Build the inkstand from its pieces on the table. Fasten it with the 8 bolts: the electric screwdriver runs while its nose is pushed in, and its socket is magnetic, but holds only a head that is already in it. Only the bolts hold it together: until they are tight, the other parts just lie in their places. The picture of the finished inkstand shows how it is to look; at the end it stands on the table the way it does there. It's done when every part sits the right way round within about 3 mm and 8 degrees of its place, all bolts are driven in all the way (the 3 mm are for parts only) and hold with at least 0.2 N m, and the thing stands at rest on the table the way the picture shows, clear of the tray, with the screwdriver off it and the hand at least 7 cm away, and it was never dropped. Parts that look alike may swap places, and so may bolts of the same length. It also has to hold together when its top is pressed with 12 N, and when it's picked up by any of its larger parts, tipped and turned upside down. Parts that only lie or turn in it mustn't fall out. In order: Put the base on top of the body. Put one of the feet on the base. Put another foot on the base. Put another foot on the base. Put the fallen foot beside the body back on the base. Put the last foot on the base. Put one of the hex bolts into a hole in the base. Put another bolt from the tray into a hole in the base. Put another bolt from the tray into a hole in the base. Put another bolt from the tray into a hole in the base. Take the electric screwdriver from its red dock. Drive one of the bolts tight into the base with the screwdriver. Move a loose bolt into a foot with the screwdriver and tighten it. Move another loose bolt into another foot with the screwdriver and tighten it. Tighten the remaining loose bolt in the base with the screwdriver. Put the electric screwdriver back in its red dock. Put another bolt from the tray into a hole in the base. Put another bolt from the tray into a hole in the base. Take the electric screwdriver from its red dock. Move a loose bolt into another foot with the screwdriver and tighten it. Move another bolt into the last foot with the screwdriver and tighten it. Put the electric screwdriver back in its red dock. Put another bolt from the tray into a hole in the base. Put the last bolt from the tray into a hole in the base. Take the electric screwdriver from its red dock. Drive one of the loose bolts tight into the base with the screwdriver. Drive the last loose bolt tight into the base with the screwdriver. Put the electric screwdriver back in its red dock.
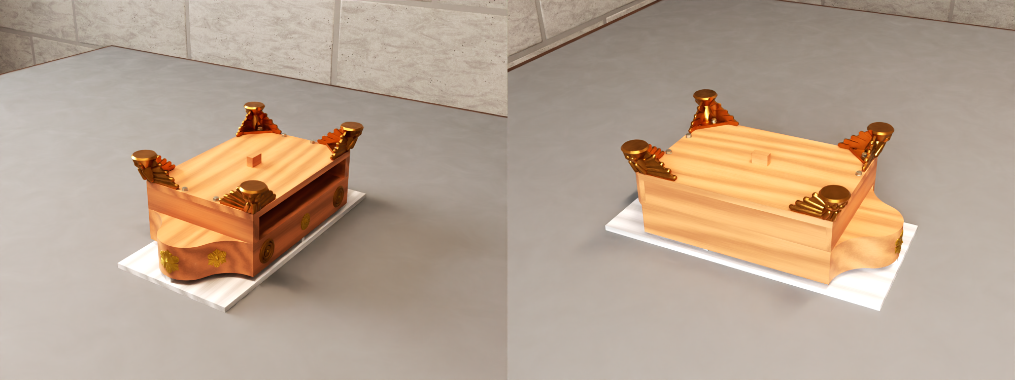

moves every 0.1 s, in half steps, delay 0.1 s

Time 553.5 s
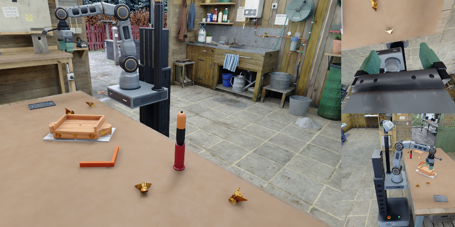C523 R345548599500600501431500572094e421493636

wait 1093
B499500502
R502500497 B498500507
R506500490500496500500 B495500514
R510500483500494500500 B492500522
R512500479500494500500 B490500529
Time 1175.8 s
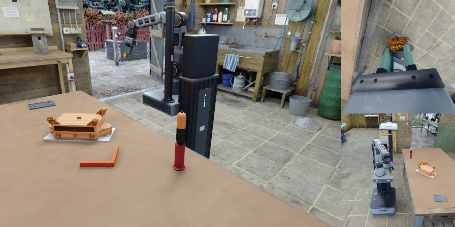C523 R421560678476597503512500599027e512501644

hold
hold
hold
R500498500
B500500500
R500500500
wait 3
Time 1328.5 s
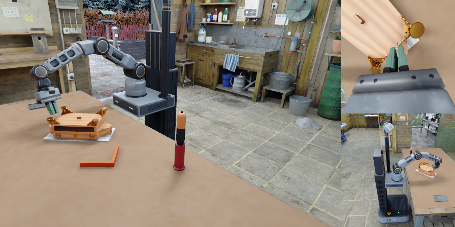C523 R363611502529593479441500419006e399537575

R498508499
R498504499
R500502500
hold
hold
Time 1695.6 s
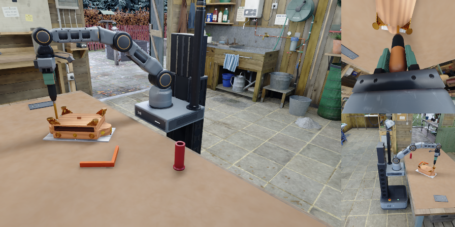C523 R366570500500600501532501405034e437527546

hold
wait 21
R500496500
R500490500
R502480501500502500500
R502472501500506500500
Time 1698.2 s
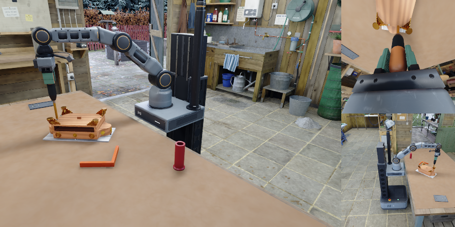C523 R366569500500600501531501405034e436528546

R501470505500520500500
R502476508500540500500
R503484514500562500500
R504492516500578500500
R505496519500588500500
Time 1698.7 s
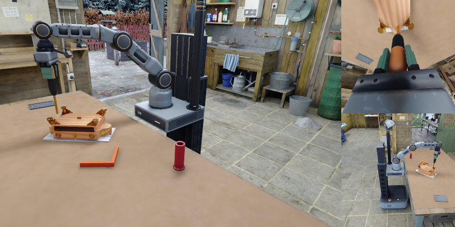C523 R366564502500600501490501401034e437526547

R506498520500592500500
R506498520500592500500
R505500519500592500500
R505498519500592500500
R505498519500592500500
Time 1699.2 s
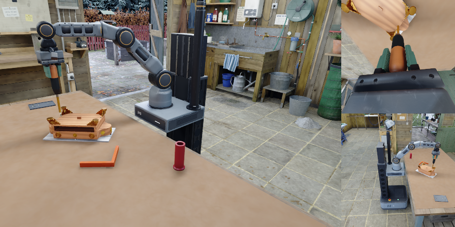C523 R368564507500600501420500440034e440522551

R505498519500592500500
R505498519500594500500
R505498519500594500500
R505498519500592500500
R505498519501592498500
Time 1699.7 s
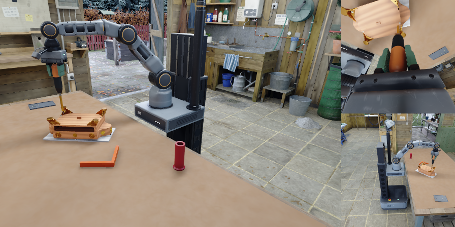C523 R369565512500600501402500519034e443519554

R506498520500594500500
R506500520500590500500
R505500519500582500500
R500500519500564500500
R497502517500544500500
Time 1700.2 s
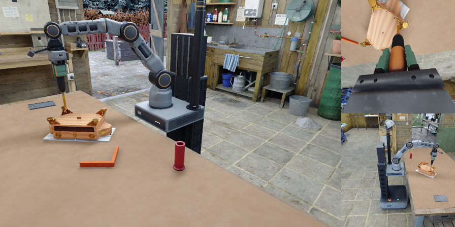C523 R370565517500600501441499581034e445516557

R496502514500524500500
R497502510500510500500
hold
R499498502
hold
hold
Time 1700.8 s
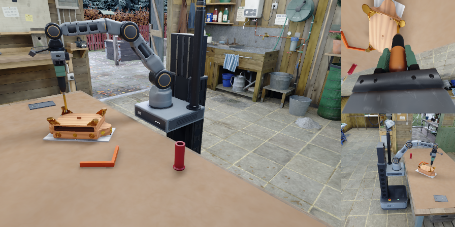C523 R369566520500600501450499587034e445516557

hold
hold
hold
hold
hold
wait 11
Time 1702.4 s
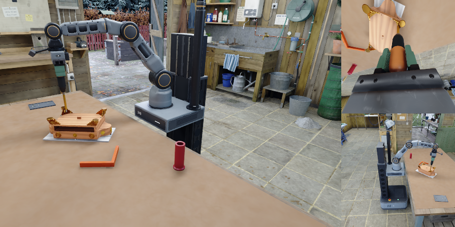C523 R369566520500600501450499587034e445516557

hold
hold
hold
hold
hold
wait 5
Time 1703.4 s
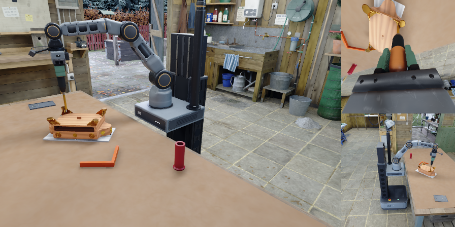C523 R369566520500600501450499587034e445516557

hold
hold
hold
hold
hold
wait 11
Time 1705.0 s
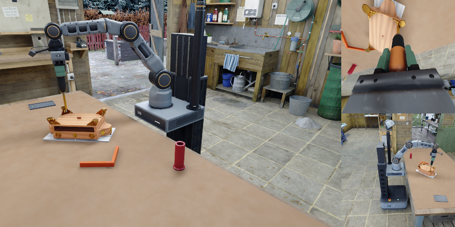C523 R369566520500600501450499587034e445516557

hold
hold
hold
hold
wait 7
R499502502
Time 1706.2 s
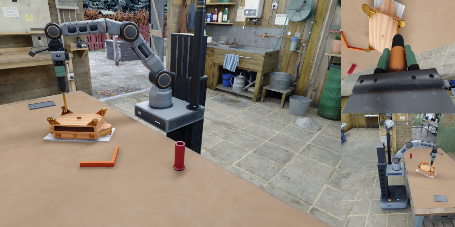C523 R369566520500600501450499587034e445516557

R499504502
R498504503
hold
R499500502
hold
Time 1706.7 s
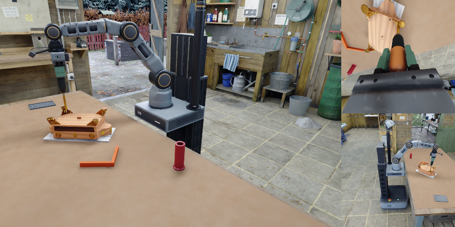C523 R368567520500600501450499587034e444516557

hold
hold
hold
hold
hold
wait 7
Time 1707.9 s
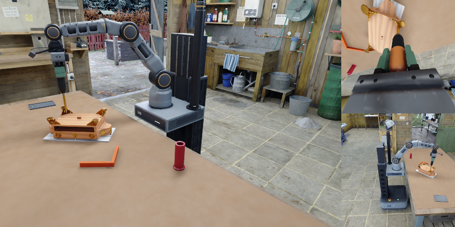C523 R368567520500600501450499587034e444516557

hold
hold
hold
hold
hold
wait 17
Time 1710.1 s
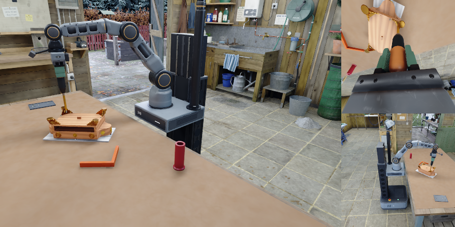C523 R368567520500600501450499587034e444516557

hold
hold
hold
hold
hold
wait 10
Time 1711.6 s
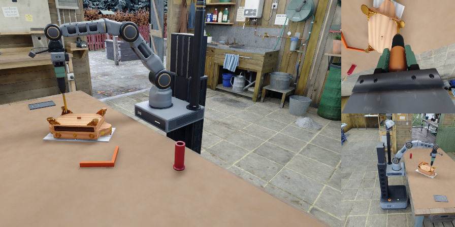C523 R368567520500600501450499587034e444516557

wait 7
R500500500
R500502500
R500504500
R500506500
R500506500
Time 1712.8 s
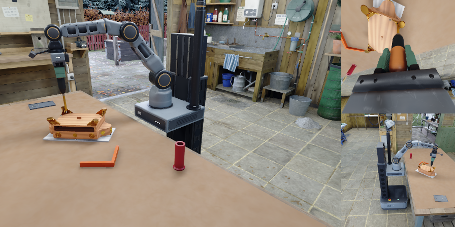C523 R368568520500600501450499587034e444516557

R500506500
R502504501
R502502501
R500502500
R500504500
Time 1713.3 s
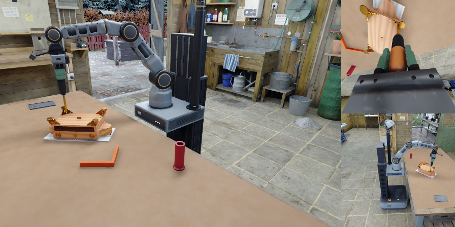C523 R369569520500600501450499587034e444516557

hold
R500498500
hold
hold
hold
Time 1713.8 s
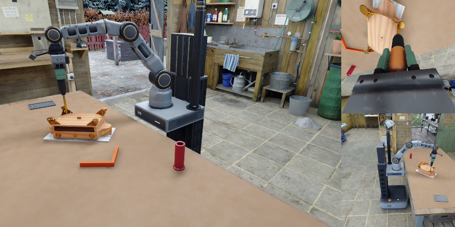C523 R368569520500600501450499587034e444517557

hold
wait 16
R500500500
R500504500
R500506500
R500510500
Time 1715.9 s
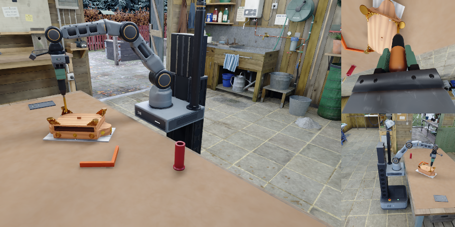C523 R369570520500600501450499587034e444516557

hold
hold
R500508500
hold
R500510500
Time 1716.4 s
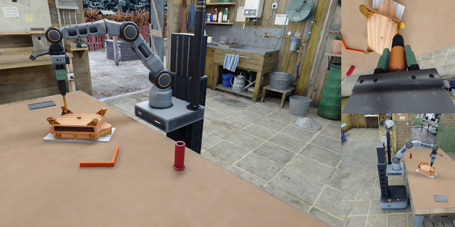C523 R369570520500600501450499587034e444516557

hold
hold
hold
hold
R498510499
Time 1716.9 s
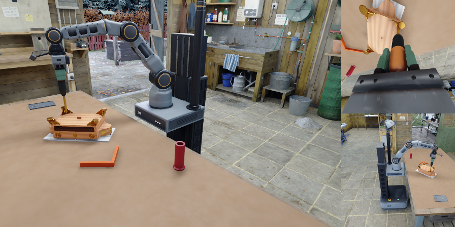C523 R369570520500600501450499587034e444516557

hold
hold
hold
R500510500
hold
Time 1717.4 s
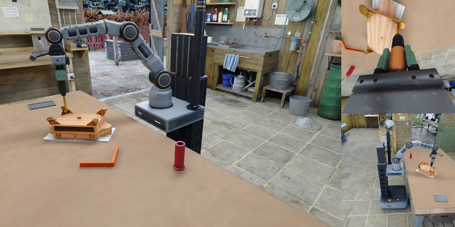C523 R369571520500600501450499587034e444517557

hold
hold
hold
R500510500
hold
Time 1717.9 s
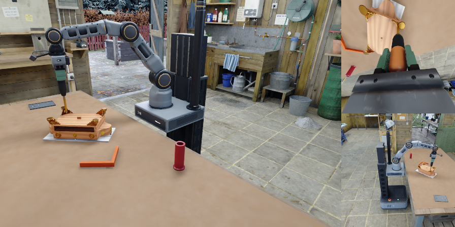C523 R369571520500600501450499587034e444516557

hold
hold
R498510499
hold
hold
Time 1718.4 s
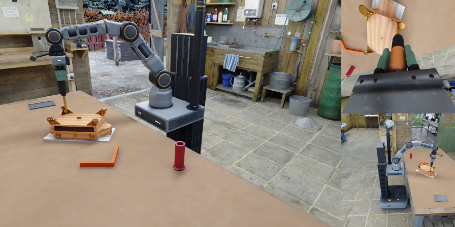C523 R369571520500600501450499587034e444517557

hold
R500510500
hold
hold
hold
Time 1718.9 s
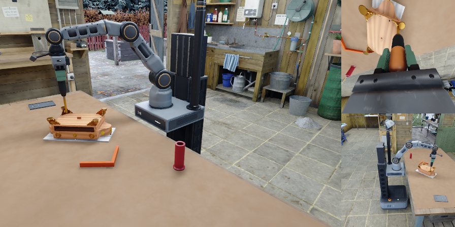C523 R369571520500600501450499587034e444516557

hold
R498510499
hold
hold
R500510500
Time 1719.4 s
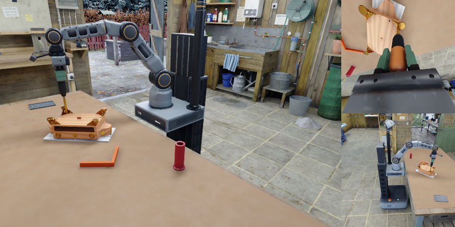C523 R369571520500600501450499587034e444517557

hold
hold
hold
hold
R500510500
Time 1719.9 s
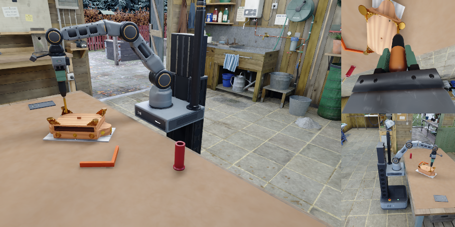C523 R369572520500600501450499587034e444516557

hold
hold
R498510499
hold
hold
